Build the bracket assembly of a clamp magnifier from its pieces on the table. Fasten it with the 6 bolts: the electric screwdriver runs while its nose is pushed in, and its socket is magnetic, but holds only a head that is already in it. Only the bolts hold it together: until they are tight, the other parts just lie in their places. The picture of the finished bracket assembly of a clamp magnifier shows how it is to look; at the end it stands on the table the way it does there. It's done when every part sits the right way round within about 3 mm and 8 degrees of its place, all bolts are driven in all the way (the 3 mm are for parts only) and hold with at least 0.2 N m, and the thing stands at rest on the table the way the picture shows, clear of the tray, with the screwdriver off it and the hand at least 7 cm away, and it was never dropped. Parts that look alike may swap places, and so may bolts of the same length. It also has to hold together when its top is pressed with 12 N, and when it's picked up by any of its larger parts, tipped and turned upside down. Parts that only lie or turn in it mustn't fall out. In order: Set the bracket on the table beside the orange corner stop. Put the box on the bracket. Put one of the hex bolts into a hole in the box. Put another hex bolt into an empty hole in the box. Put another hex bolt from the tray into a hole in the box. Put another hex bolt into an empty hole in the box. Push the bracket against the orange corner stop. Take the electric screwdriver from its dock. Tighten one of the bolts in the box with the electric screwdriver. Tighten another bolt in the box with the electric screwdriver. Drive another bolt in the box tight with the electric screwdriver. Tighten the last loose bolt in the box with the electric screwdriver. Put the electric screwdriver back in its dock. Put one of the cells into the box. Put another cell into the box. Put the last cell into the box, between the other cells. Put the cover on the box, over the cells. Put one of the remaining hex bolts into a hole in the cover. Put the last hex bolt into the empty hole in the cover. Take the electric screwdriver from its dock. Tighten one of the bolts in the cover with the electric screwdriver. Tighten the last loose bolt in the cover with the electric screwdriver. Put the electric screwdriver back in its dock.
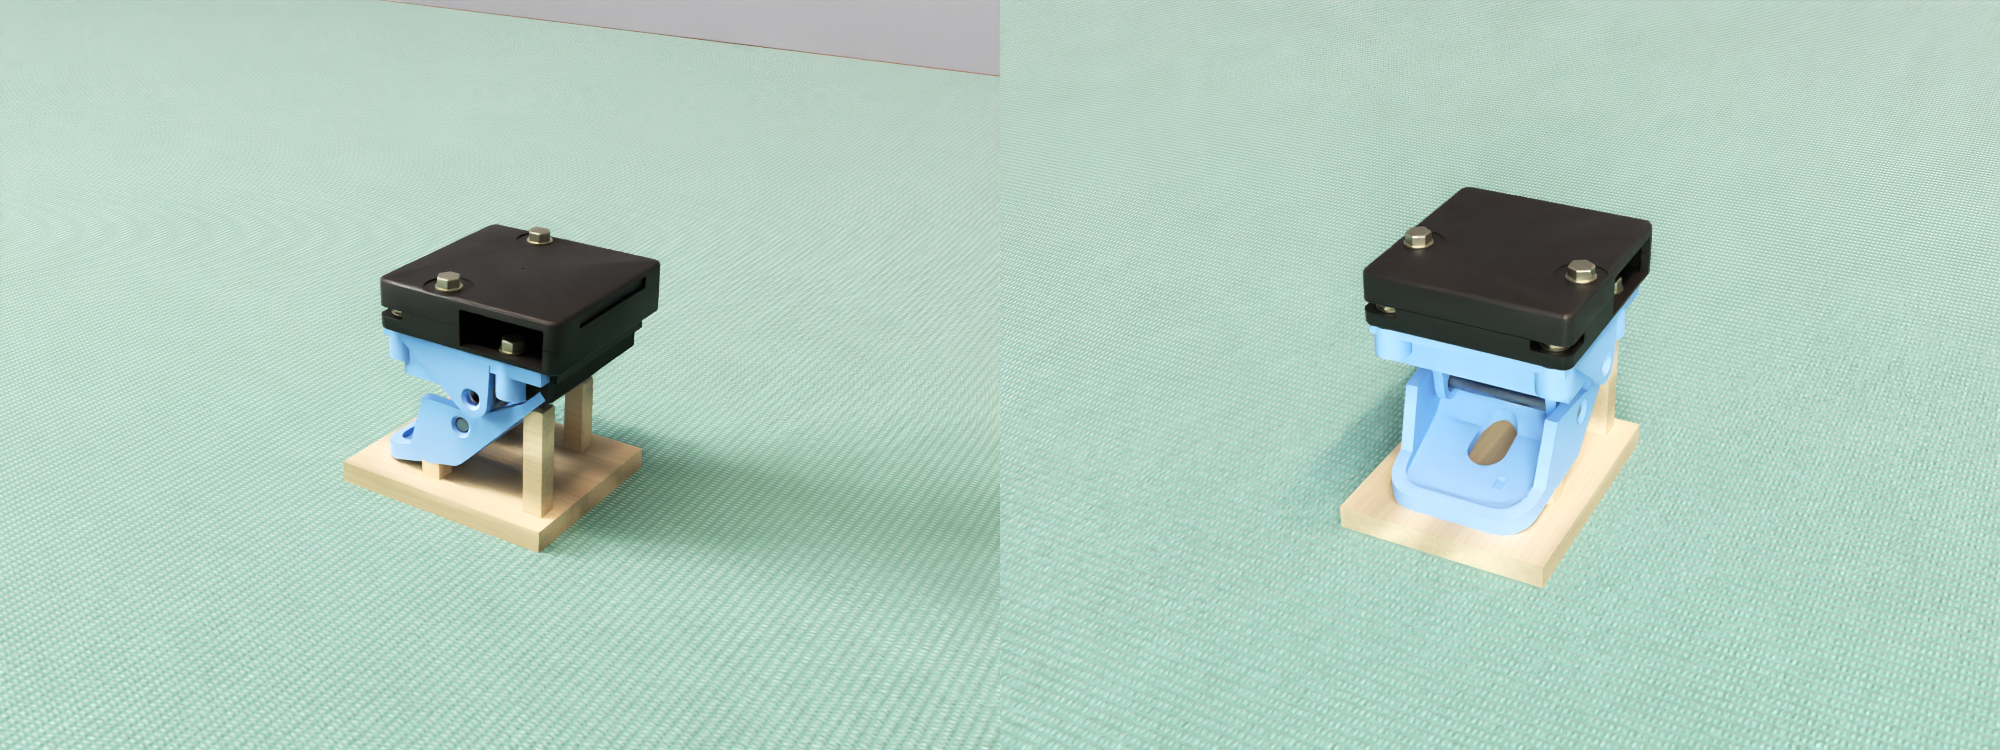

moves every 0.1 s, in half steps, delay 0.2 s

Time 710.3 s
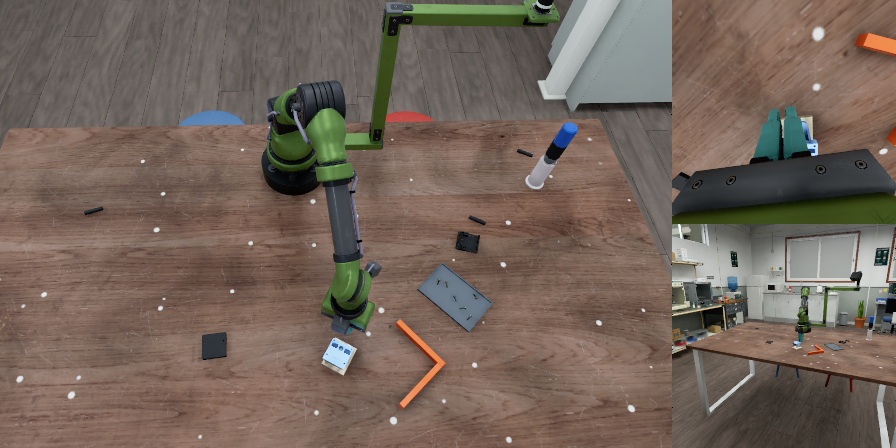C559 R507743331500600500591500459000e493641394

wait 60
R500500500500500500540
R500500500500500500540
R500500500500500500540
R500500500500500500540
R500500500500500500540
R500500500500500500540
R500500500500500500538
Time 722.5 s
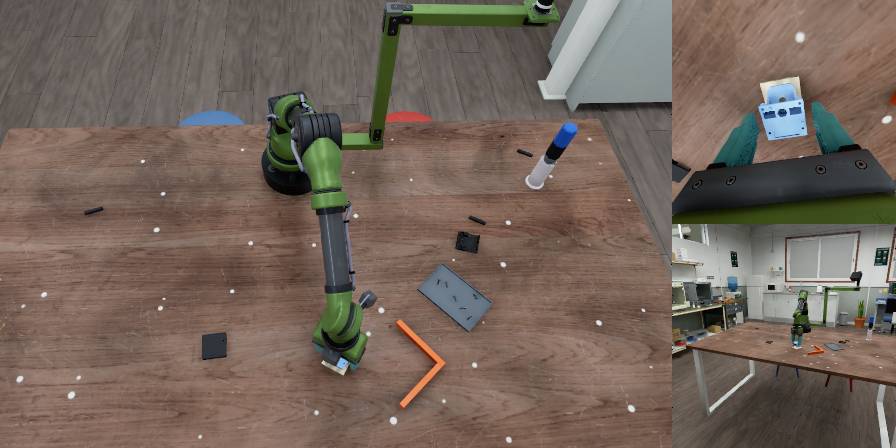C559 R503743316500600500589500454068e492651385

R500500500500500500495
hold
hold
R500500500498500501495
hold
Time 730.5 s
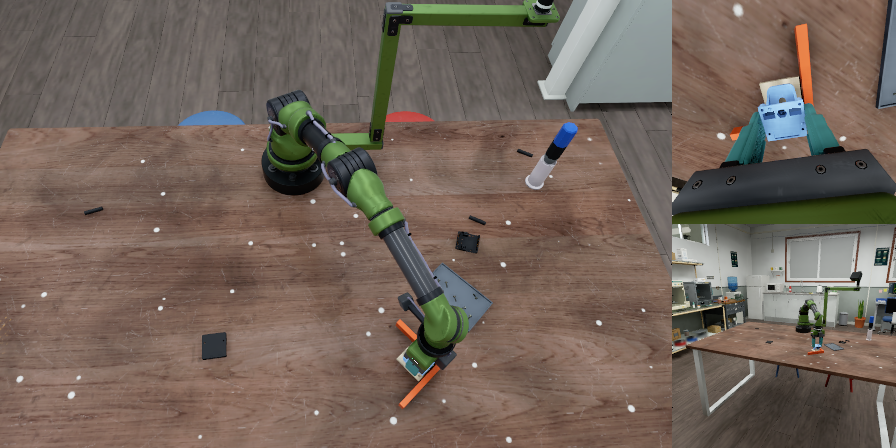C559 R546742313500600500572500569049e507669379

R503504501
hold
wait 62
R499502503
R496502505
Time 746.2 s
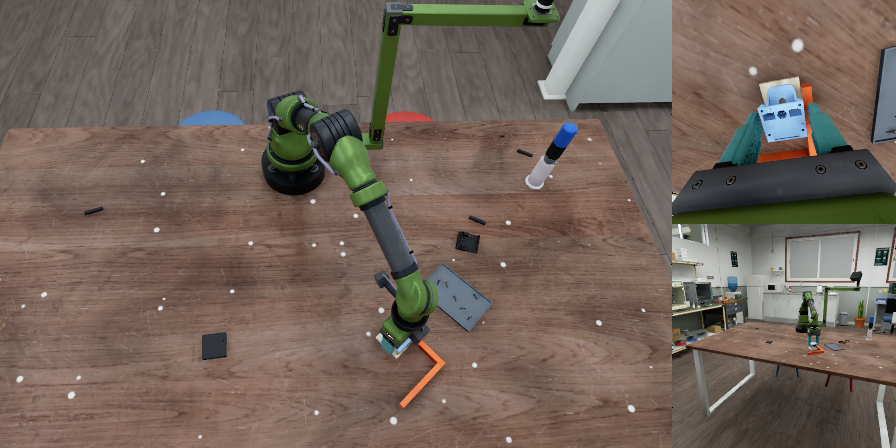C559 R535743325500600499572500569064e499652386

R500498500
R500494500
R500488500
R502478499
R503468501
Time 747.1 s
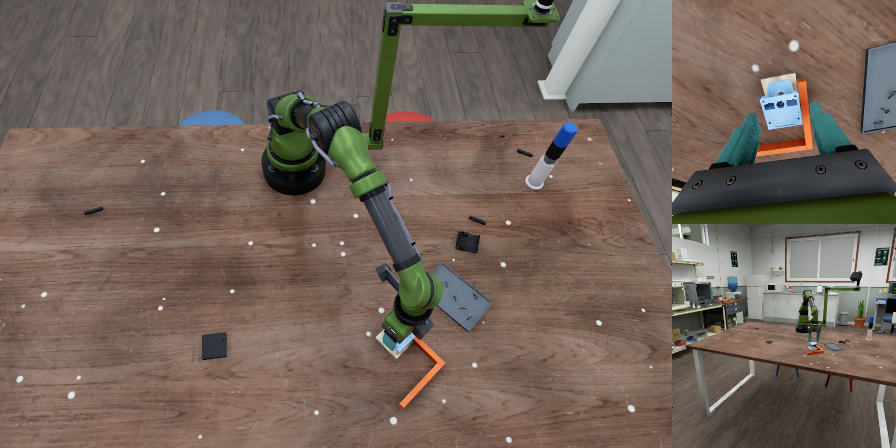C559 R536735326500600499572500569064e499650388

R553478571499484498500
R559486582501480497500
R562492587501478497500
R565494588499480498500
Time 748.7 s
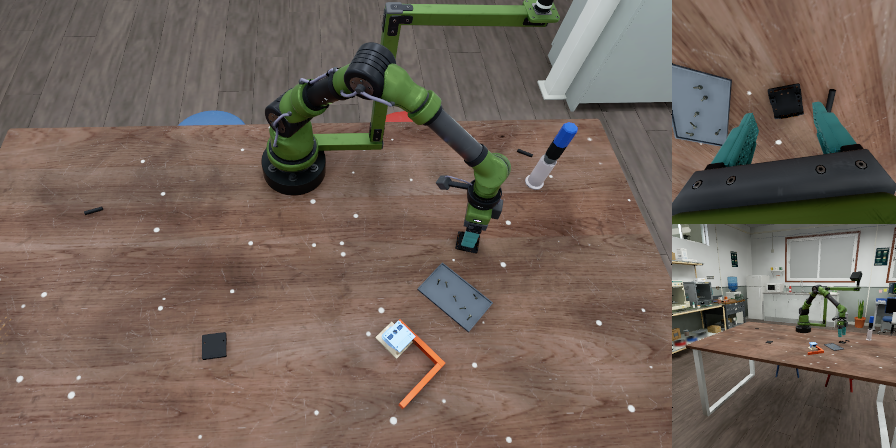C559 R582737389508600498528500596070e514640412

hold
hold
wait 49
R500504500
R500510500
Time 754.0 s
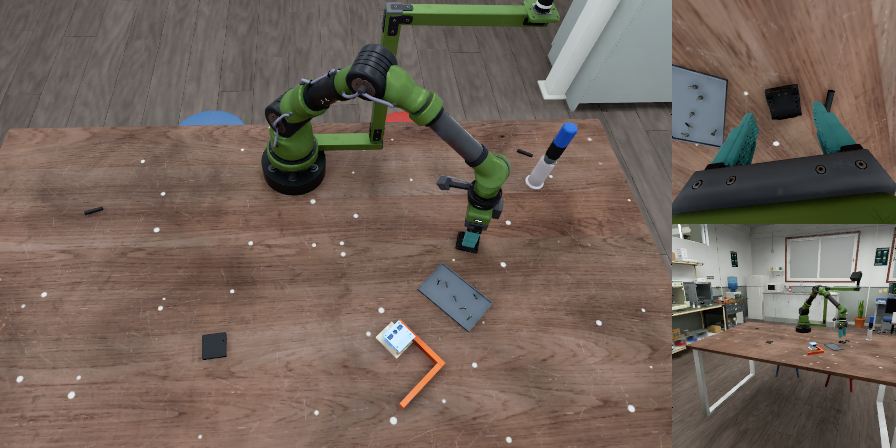C559 R582738389508600498527500596070e515640412

R502524499
R503538498
R503542498
R503542498
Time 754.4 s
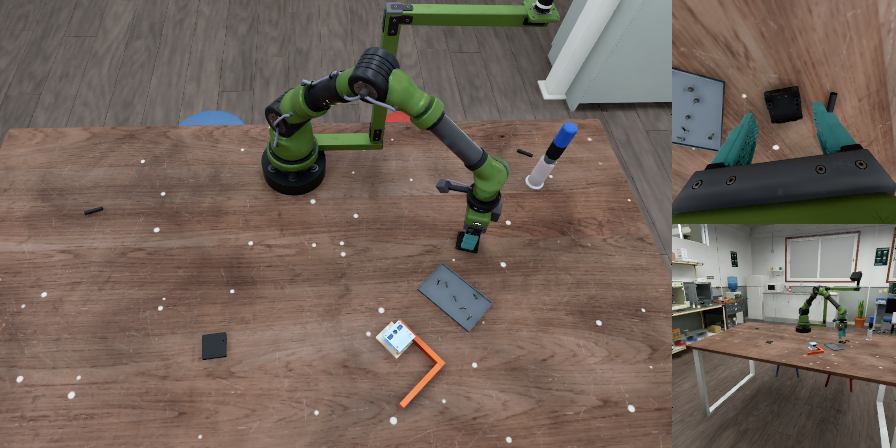C559 R582742389508600498528500596070e516641411

R502534499
R502524499
R500514500
R500508500
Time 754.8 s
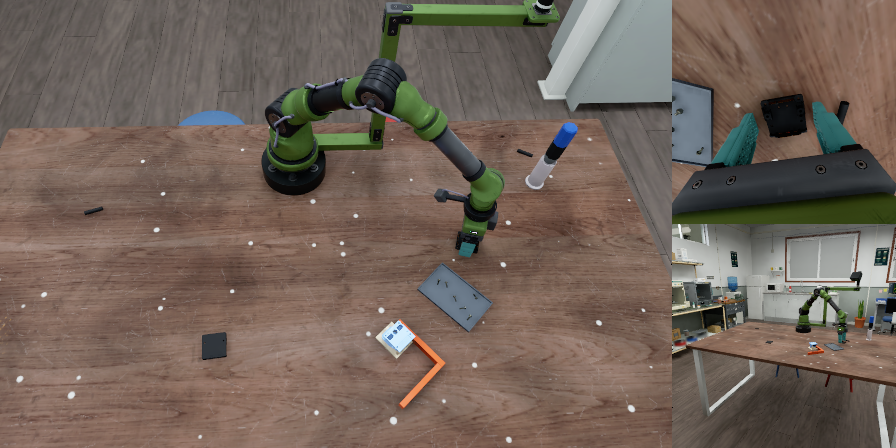C559 R583750389508600498527500596070e519645409

hold
hold
hold
hold
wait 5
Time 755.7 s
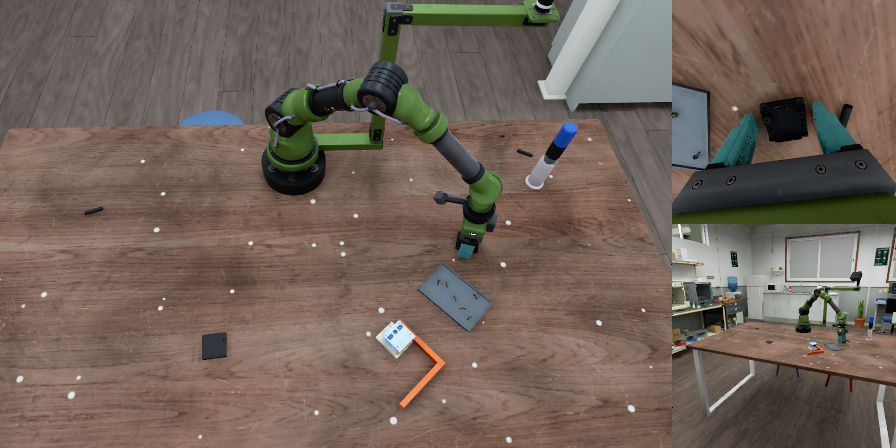C559 R583751389508600498527500596070e520646409

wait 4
R500500500500500500495
hold
hold
hold
R500500500500500500495
hold
R500500500500500500495
hold
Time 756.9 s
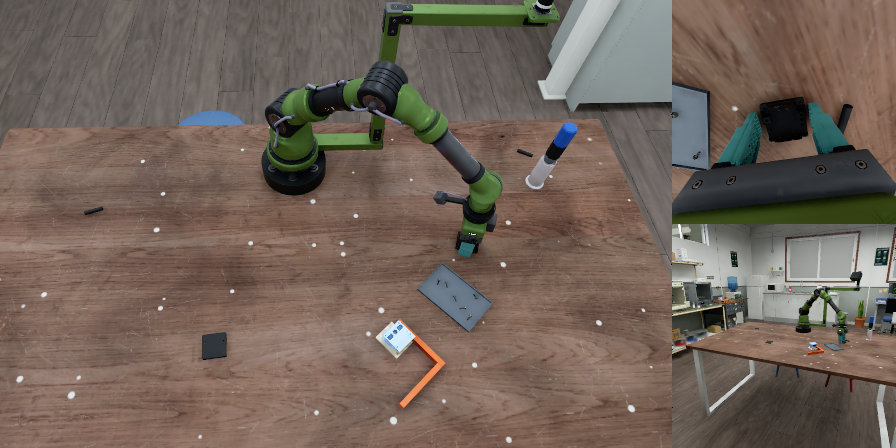C559 R583751389508600498527500596061e520646409

R500500500500500500495
hold
R500500500500500500495
hold
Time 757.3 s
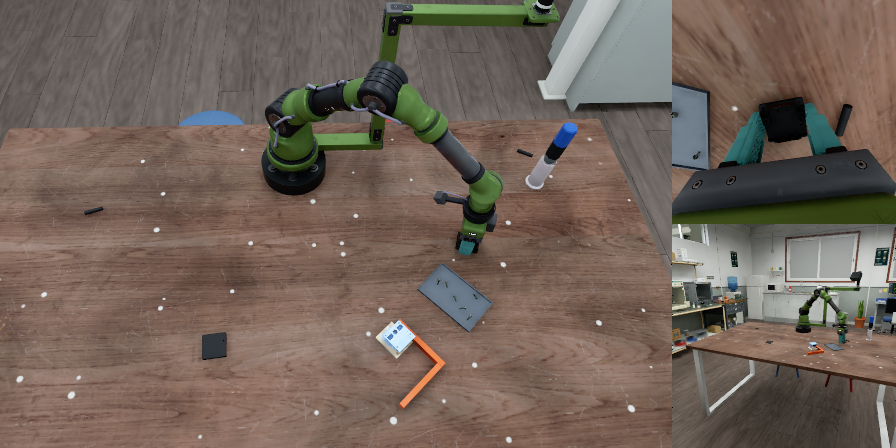C559 R583751389508600498527500596051e520646409

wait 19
R500498500
R500492500
R498480497
R491468489500502500500
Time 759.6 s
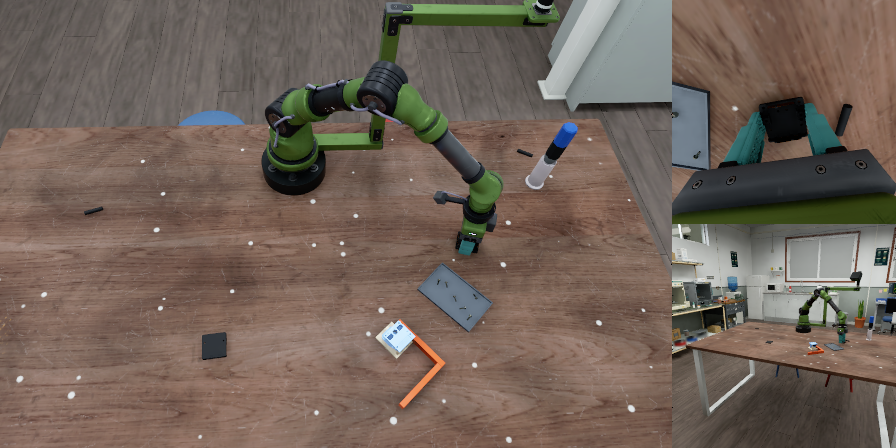C559 R583751389508600498527500596051e520646409

R476466470502508499500
R460470449503514501500
R448474431504516503500
R443476422504518503500
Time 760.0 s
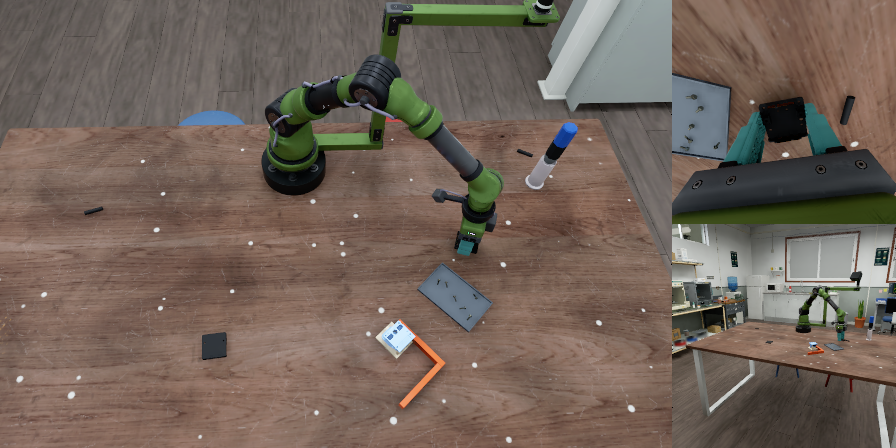C559 R579745384508600498531499595051e516643409

R439480419502520503500
R438482418501520502500
R438480418501520502500
R438478418504520503500
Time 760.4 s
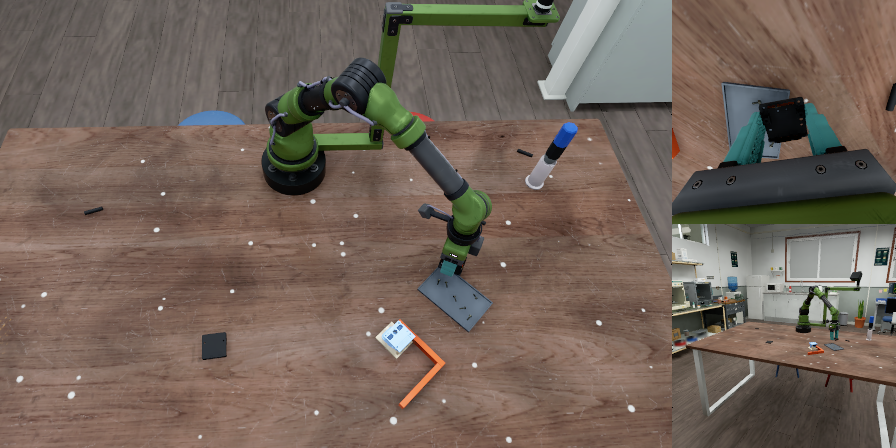C559 R567740367506600499544498590051e509641404

R439480419504520503500
R438482418502520503500
R438482418502518503500
R438480418501518502500
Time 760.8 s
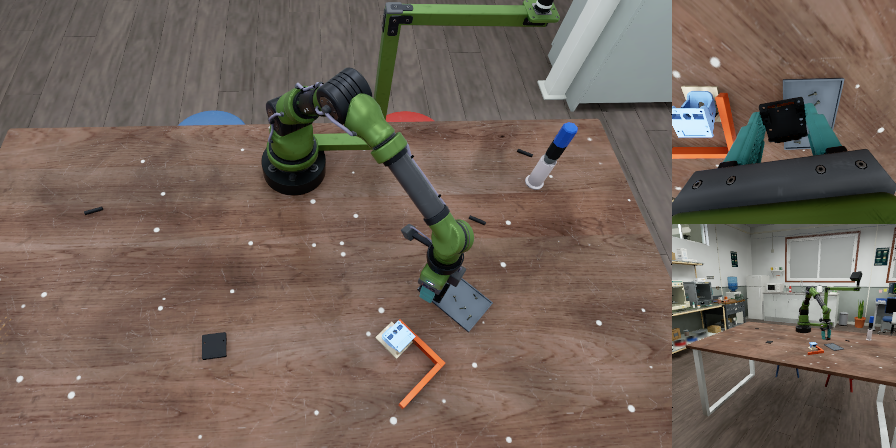C559 R553735349505600501557497582051e503642399

R440480421501520502500
R444482428501518502500
R458486445501512502500
R474492466501508502500
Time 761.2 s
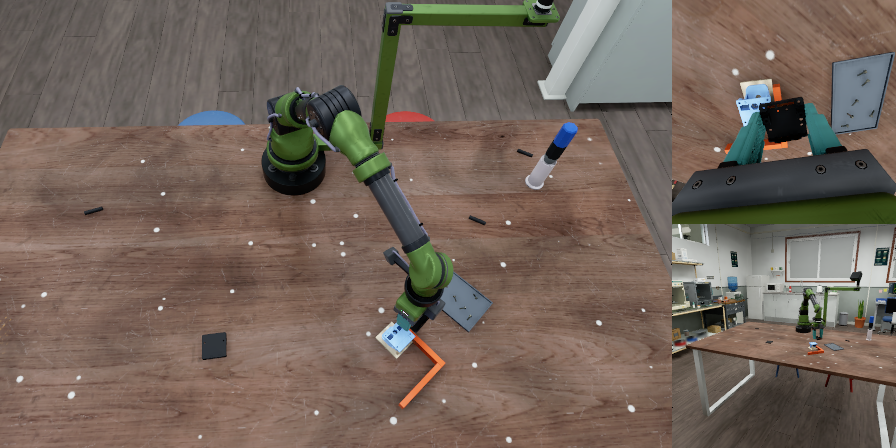C559 R540731332503600502569497573051e498645392

R488496482
hold
hold
hold
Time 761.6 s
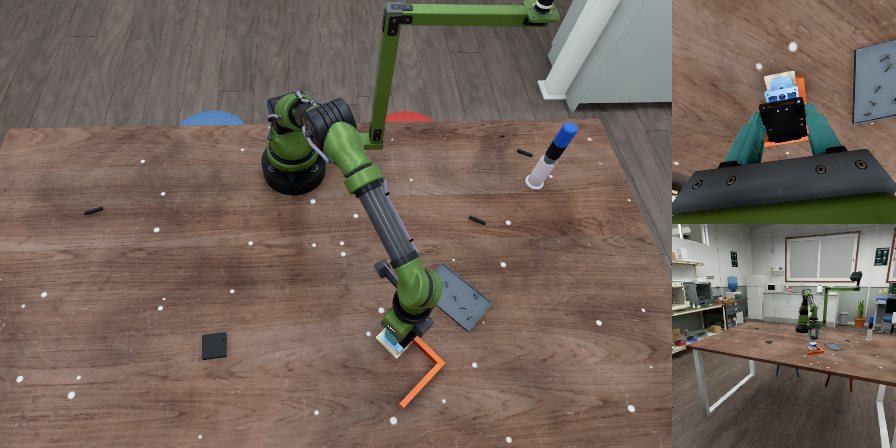C559 R535729325502600502572497569051e497648388

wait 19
R500504500
R500508500501500502500
R500520500504500503500
R502528499505500504500
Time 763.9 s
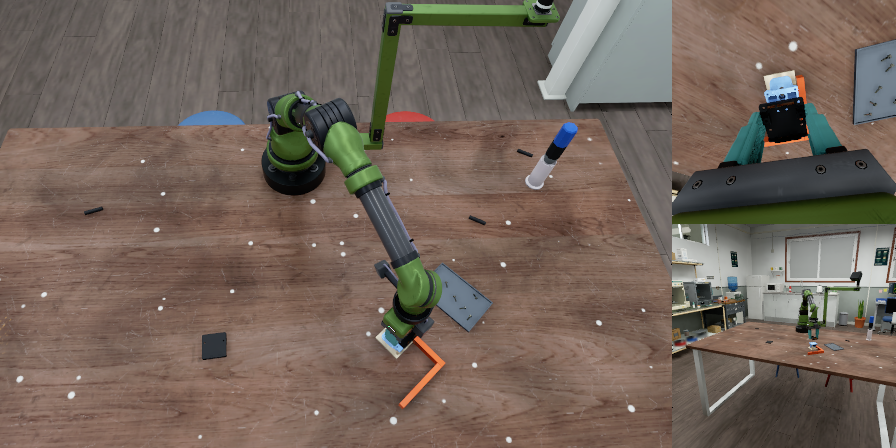C559 R535730325502600502572497569051e497649388

R502532499506500506500
R502530499505500504500
R500524500
R498518501
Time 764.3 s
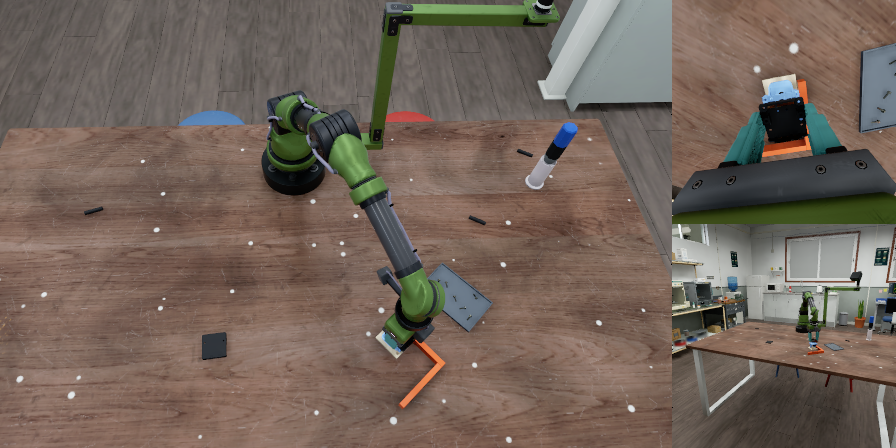C559 R535736325499600506572497569051e499652386

R498510501497500499500
R498506501495502496500
R498504501494502494500
R498504501495500496500
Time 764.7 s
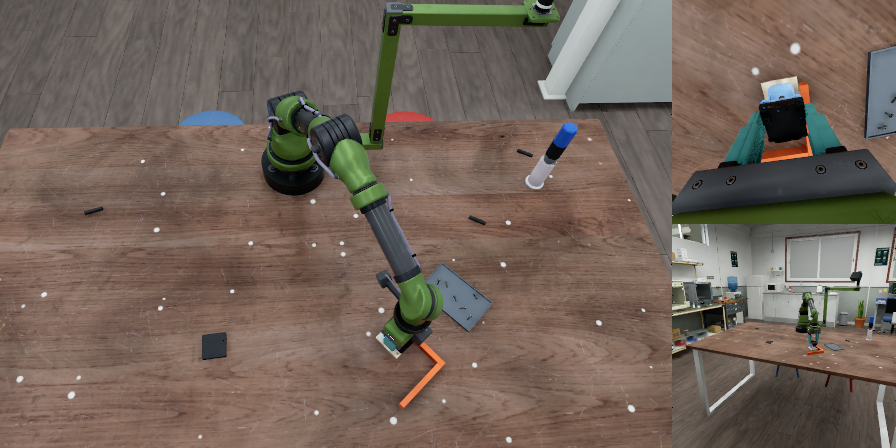C559 R535739325499600505572497569051e499654385

R500502500496498497500
R500502500
R500502500499500498500
hold
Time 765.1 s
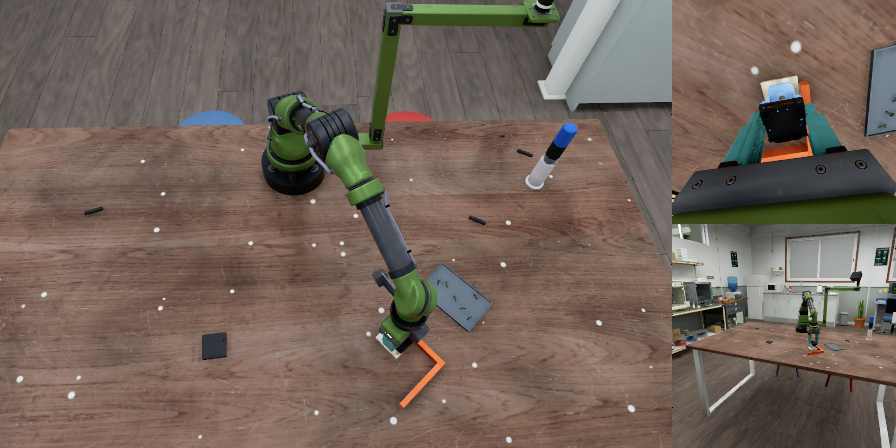C559 R535740325502600502572497569051e498652386

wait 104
R500502500500500500515
R500502500500500500511
hold
hold
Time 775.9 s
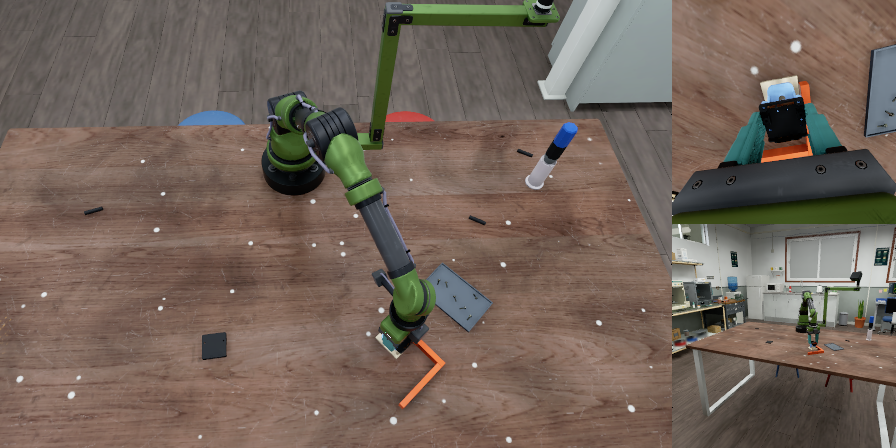C559 R535740325503600502572497569051e497651386

R500498500
R500494500
R500486500
R500476500
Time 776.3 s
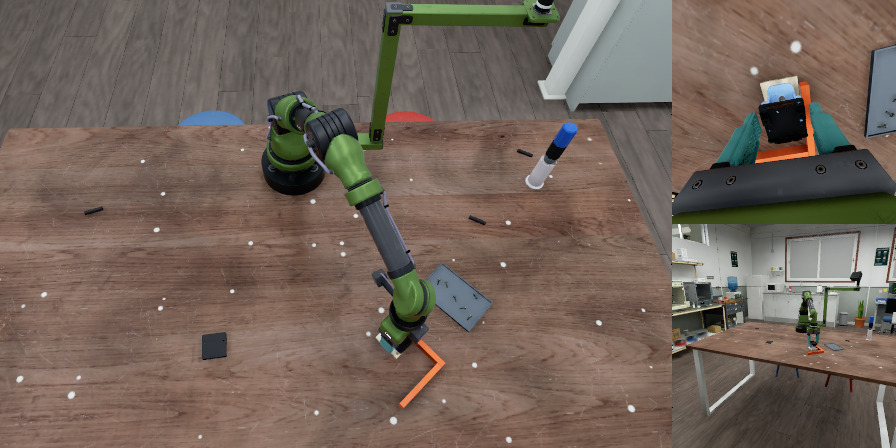C559 R535740326503600502572497569062e497651386

R506464503497502499495
R520454512495506498500
R538454522488512495495
R558464539480520493500
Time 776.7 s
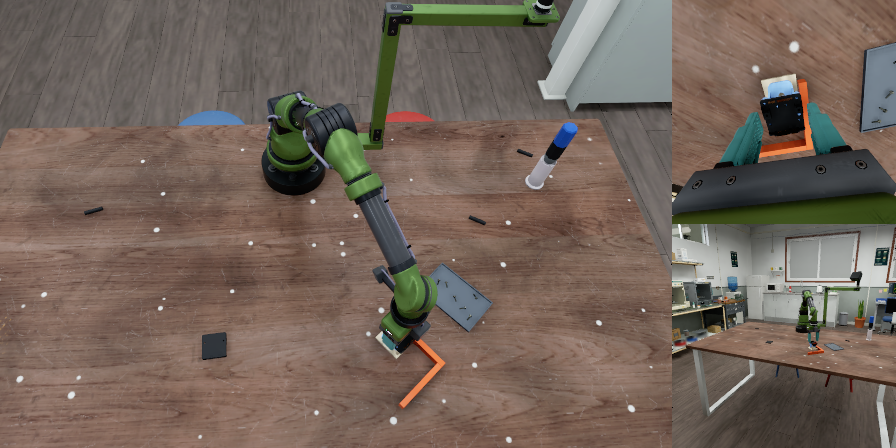C559 R535735326503600501573497569057e497649388

R576476549474526490495
R585488554473530488500
R584500556472530486495
R581514555472528483500
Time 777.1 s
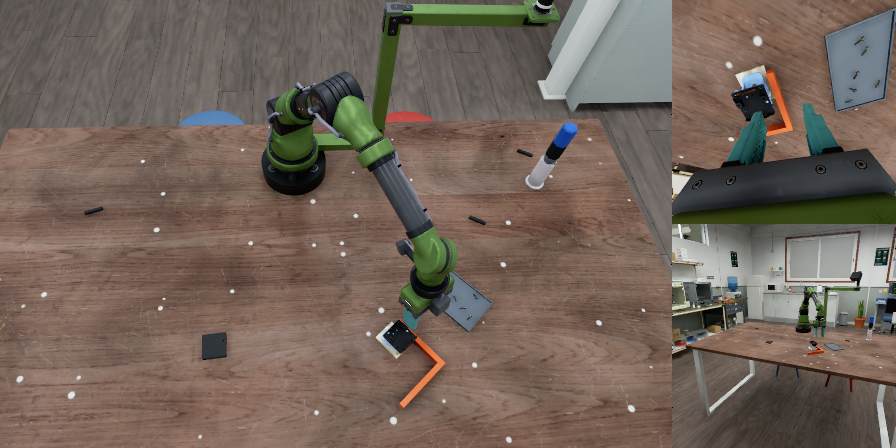C559 R547727333507599486581502558047e500640399

R574530550475526484495
R562550541482520487500
R544556530485514490495
R526546518492510493500e533518509
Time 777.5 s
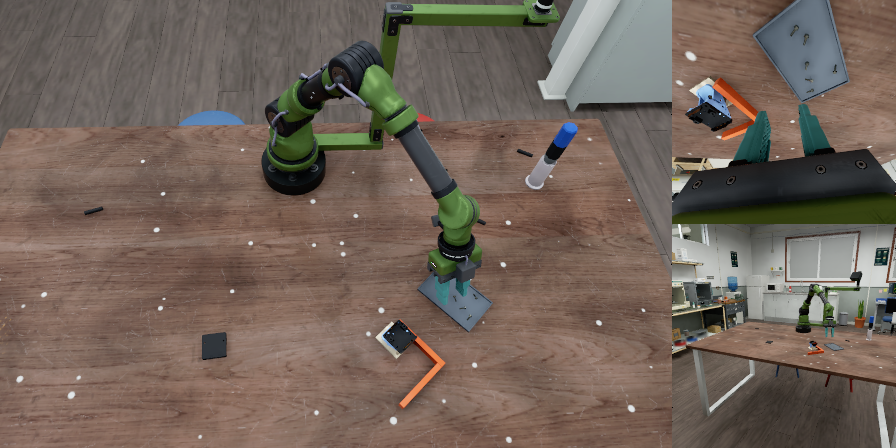C559 R565730345513593465592502539037e509637411

R512528509495504496495
R503512501499502498500
R500504500500500500495
hold
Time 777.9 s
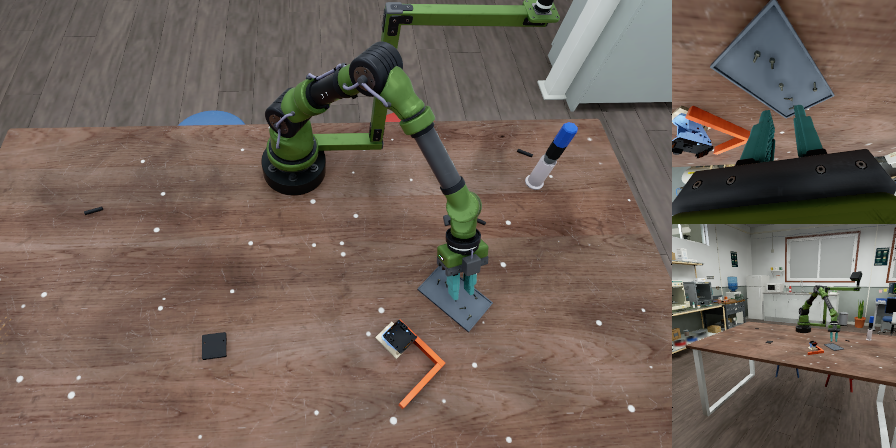C559 R571740349515589457595500533027e517640415

R500500500500500500495
hold
R500500500500500500497
hold
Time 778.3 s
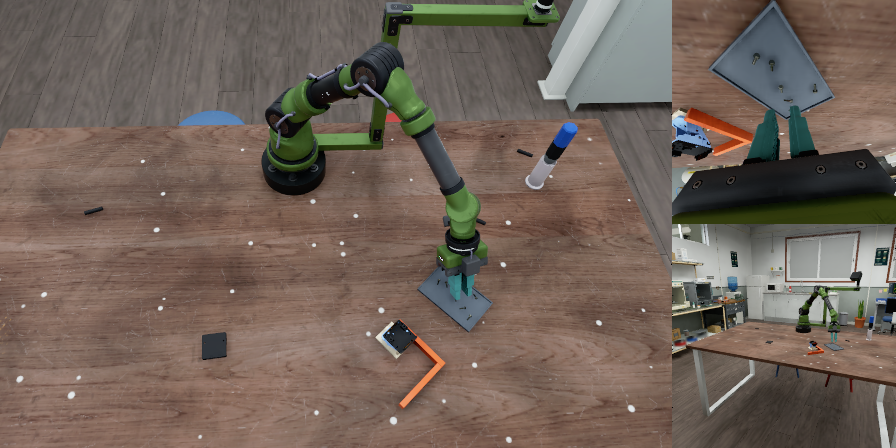C559 R571740349515589457595500533017e517641415

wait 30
R500502500
R500504500494502497500
R500508500486504496500e515502523
R501510502482504496500
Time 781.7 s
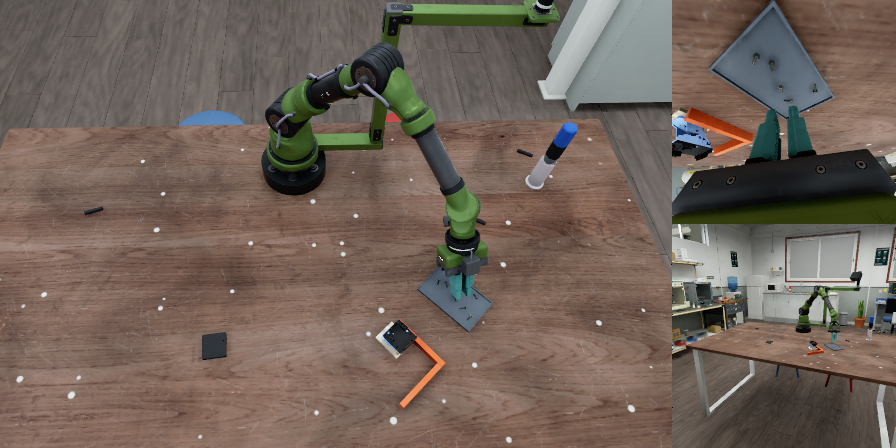C559 R571740349515589457595500533014e517641415

R498510501481504495500e519504526
R497510502481504495500
R498512501480506493500
R499514503478506494500
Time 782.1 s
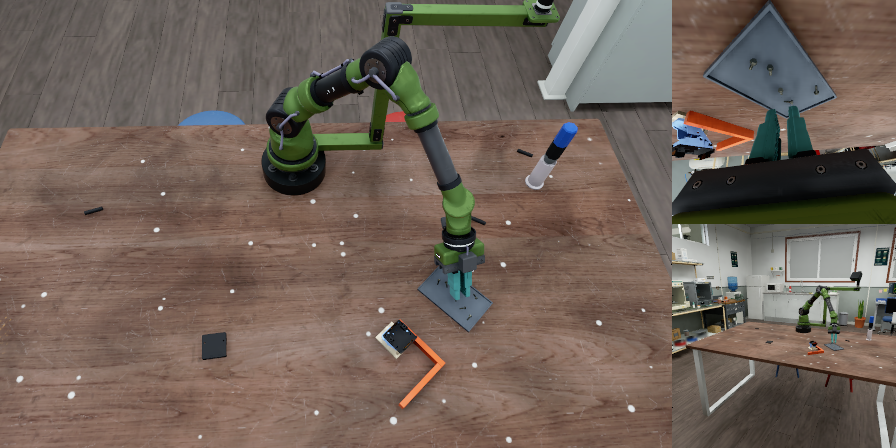C559 R571742350516583446595501530014e521641420

R501516502477504492500
R503514501476504493500
R504514503481504495500e512516489
R501514502488502495500
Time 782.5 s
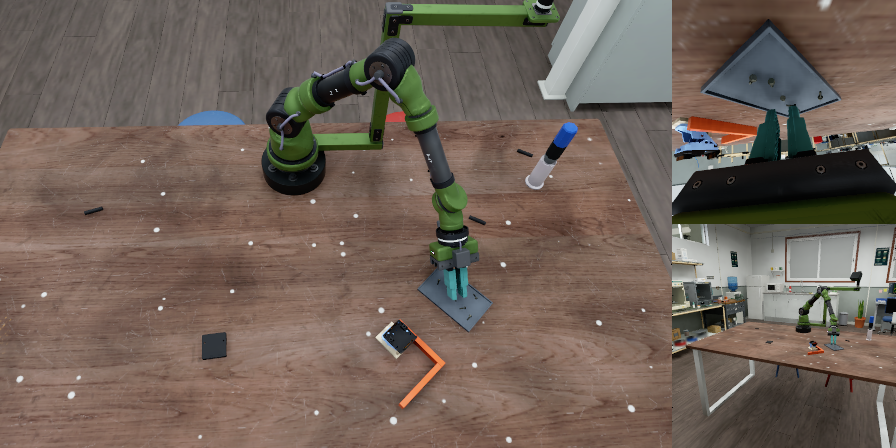C559 R571745350517572433596501526014e524643421

R499512498e504510486
R500506500497500499500
hold
R501502502
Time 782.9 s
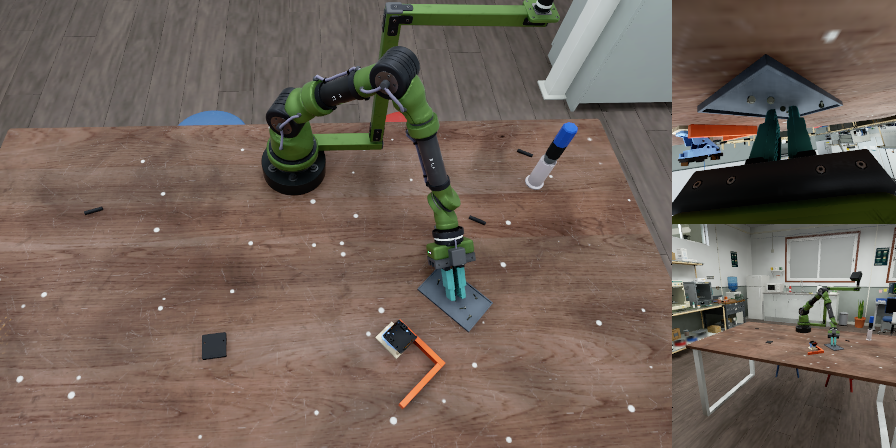C559 R571749350518565426597501525014e526646418

hold
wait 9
R500500500500500500495
hold
hold
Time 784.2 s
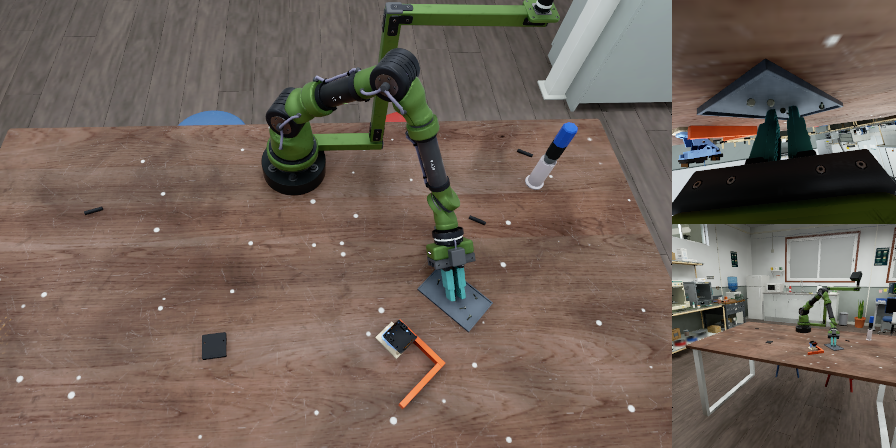C559 R571749350518564426597501524014e526647418

R500500500500500500497
hold
hold
hold
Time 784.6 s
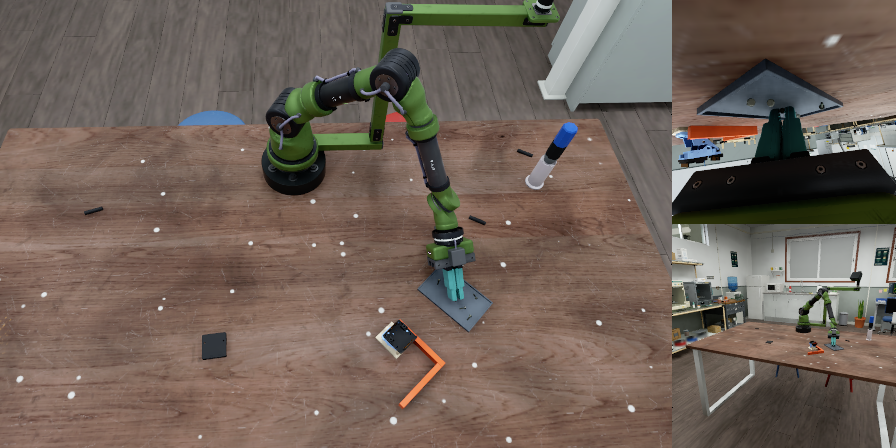C559 R571749350518564426597501524006e526647418

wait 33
R500498500e495498491
R500496500
R499488498e485492490
R497472499503500498500
R493452495506504494500e454466487
R483436489515510485500
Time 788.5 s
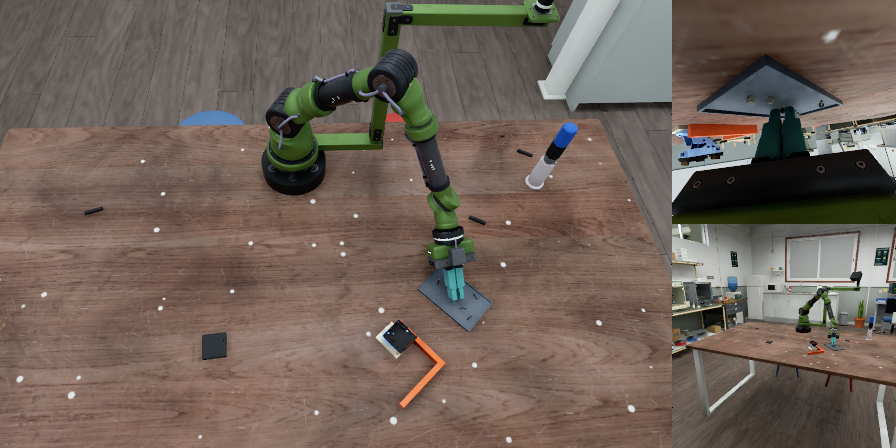C559 R571748350519564426597501525006e524646417

R469430481526516476500
R459440475534520470500
R453454473538522465500
R455468472539524467500
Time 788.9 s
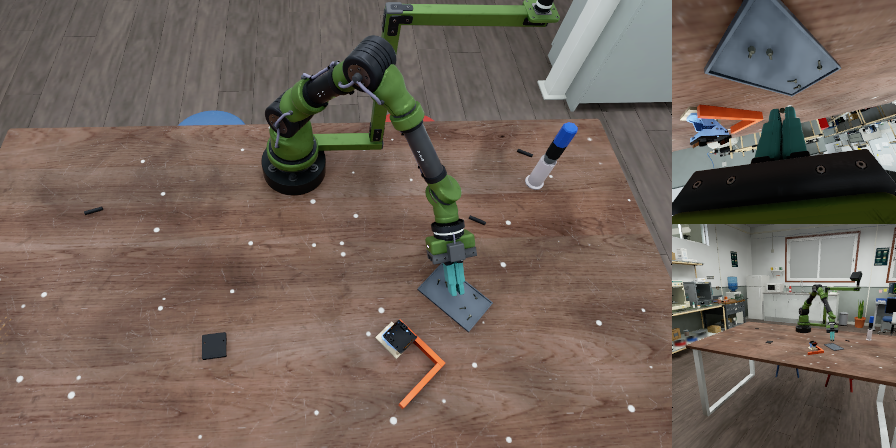C559 R566733347522572434598484515006e507634414

R458480473538524470500
R458490473540526473500
R455494472543528474500
R449498471548532475500
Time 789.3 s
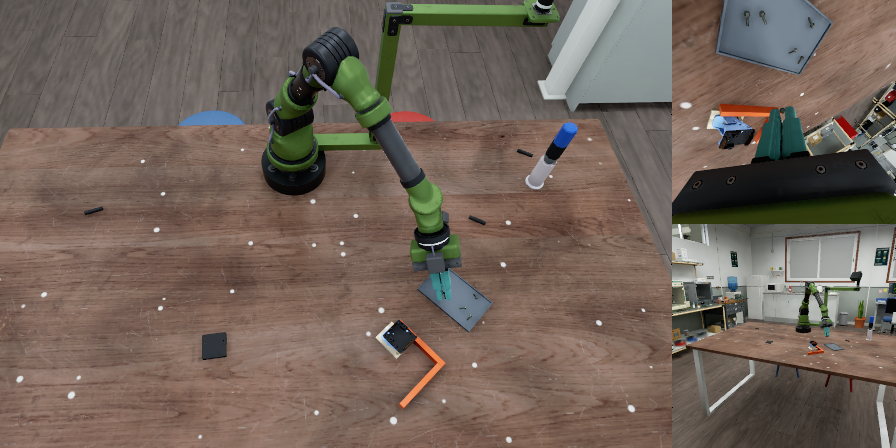C559 R558727342529581449592463493006e494631410

R447500470551536476500
R444502469554538477500
R443506468556538481500
R443508468556538485500
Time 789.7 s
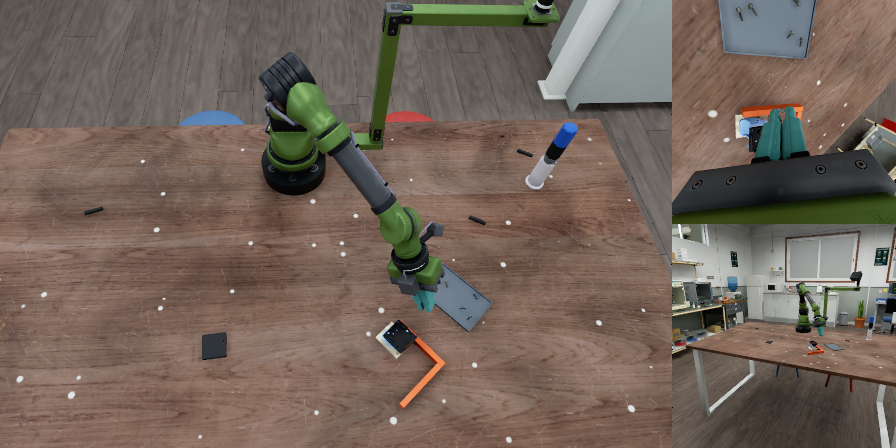C559 R547726336535589471578455457006e477635398

R444510469556538489500
R445516471554538495500
R449522474551534497500e485556453
R463528479540526498500
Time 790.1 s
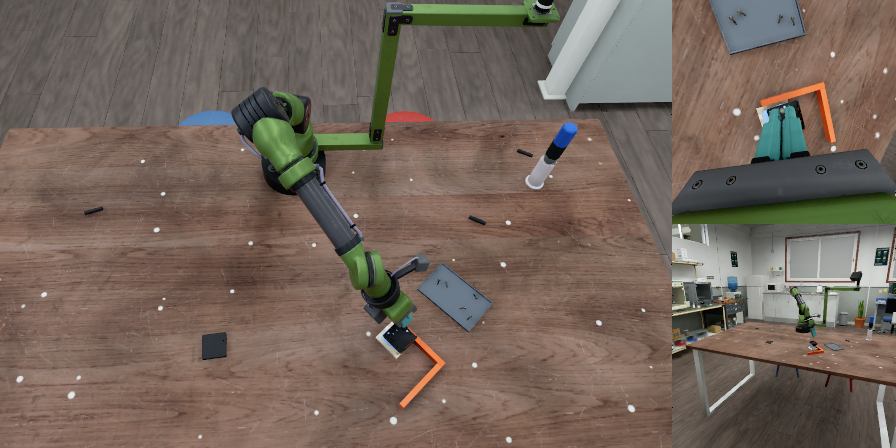C559 R535728329542591498556473422006e467645387

R474532487528518501500
R490526494
R496518497503502501500
R500510500
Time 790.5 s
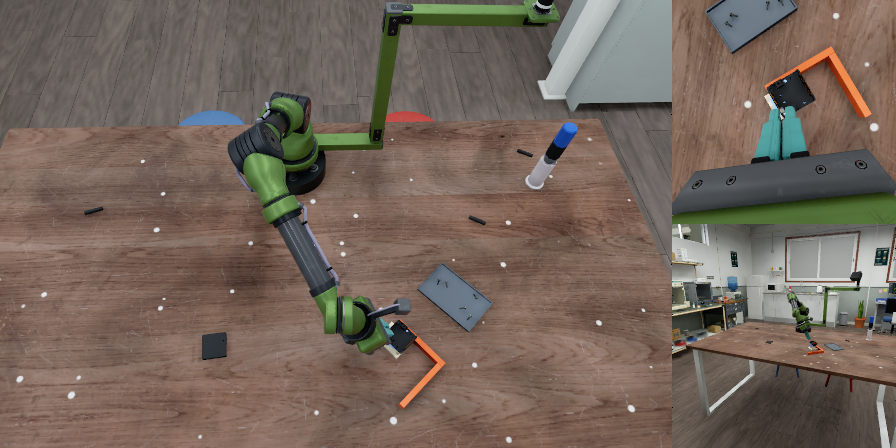C559 R526733325545588517538499407006e465656379

hold
hold
hold
hold
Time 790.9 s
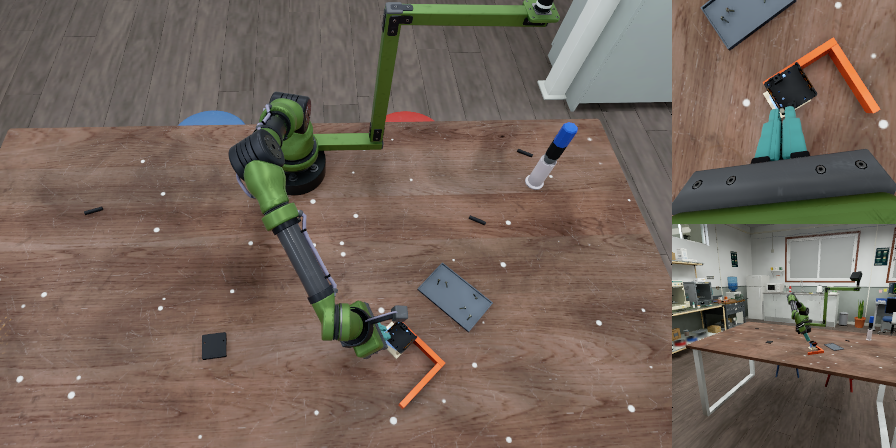C559 R526736324545588518537500407006e465657378

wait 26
R501504502
R501506502
R500506500
R500504500
R500504500
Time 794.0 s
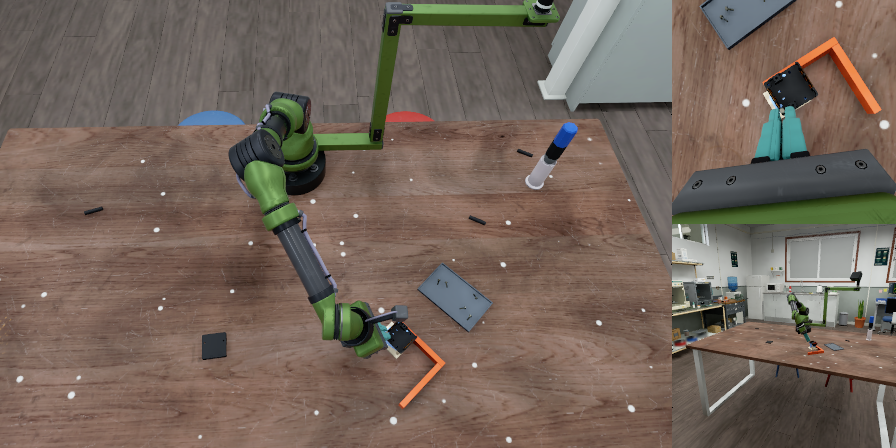C559 R526737325545588518537500407006e465657378

R500504500
R500506500
hold
R500502500497500504500
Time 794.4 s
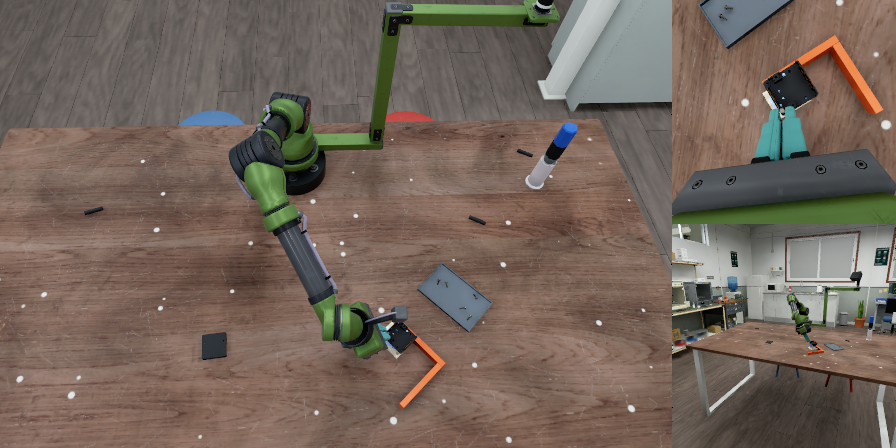C559 R526737324545588518537500407006e465658377

hold
R499500498496500500500
R499500498495500496500
R502500499499500494500
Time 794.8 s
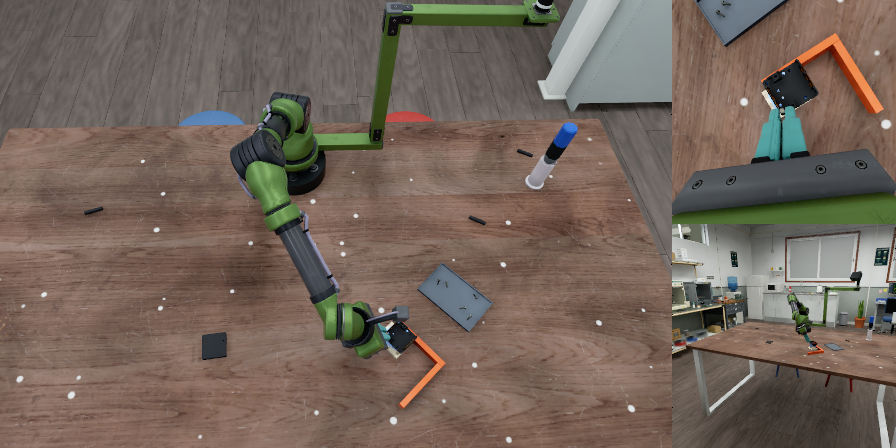C559 R526738324543589516537499407006e466657378

R503500501503500494500
R501500502507500496500
R501500502507500501500
R501500502506500503500
